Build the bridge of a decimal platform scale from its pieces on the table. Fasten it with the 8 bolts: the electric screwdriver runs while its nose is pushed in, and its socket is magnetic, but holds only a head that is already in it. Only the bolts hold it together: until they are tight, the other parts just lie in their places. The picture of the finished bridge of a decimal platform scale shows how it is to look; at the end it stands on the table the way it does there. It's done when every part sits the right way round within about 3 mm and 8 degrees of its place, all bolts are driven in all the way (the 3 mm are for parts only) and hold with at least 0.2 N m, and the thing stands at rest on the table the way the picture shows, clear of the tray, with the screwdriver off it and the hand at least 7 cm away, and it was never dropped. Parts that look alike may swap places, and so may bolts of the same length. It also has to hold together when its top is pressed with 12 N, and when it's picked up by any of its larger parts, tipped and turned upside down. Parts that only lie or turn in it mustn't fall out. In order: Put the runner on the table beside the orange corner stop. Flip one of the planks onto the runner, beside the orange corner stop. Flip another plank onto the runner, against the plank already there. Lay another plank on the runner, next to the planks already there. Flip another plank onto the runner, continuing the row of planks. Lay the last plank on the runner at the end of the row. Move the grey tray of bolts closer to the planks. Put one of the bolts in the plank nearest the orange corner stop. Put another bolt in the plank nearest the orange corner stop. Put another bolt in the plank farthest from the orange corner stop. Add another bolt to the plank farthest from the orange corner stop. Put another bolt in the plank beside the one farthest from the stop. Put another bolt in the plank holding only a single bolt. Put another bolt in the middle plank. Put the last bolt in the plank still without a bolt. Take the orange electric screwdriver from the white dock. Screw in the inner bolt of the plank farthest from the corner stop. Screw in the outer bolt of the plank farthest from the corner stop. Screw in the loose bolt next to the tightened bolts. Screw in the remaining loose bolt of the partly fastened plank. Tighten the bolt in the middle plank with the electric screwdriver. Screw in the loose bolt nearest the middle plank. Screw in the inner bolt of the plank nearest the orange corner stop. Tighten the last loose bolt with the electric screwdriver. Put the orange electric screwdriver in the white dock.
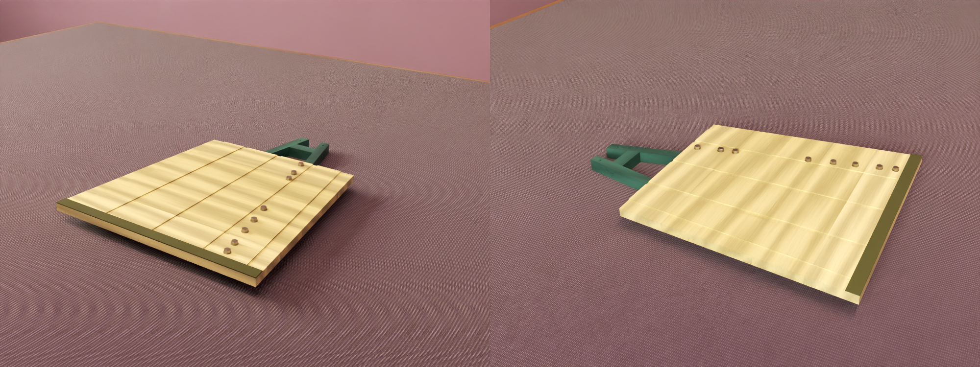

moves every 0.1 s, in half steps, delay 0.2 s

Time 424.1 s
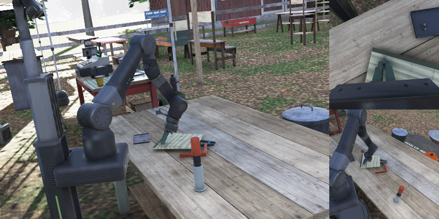C516 R477681713452588499499500600006e469545697

hold
hold
hold
R499498497500500500495
hold
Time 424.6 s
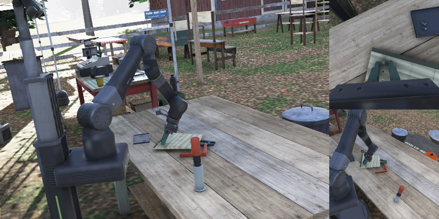C516 R477682713452588499499500600014e470545697

hold
hold
hold
hold
hold
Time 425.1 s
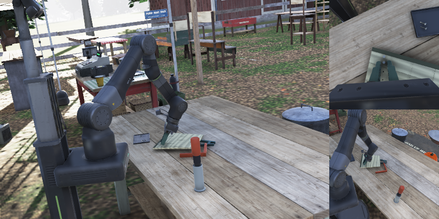C516 R477682713452588499499501600016e470545697

hold
R498500499501500498503
hold
hold
hold
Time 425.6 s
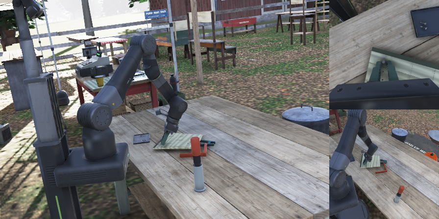C516 R477682713453588499499500600016e470545697

R498498499502500501494
hold
R499498497500500500500
R499498497500500500504
hold
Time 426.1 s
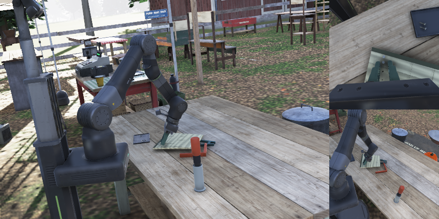C516 R477682713452588500499500600019e470545697

hold
hold
hold
hold
hold
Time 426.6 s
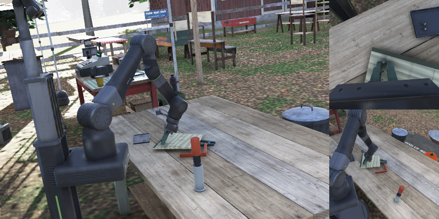C516 R477682713452588500499500600013e470545697

hold
hold
hold
hold
hold
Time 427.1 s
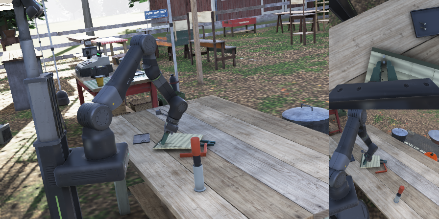C516 R477682713452588500499500600013e470545697

hold
hold
hold
hold
hold
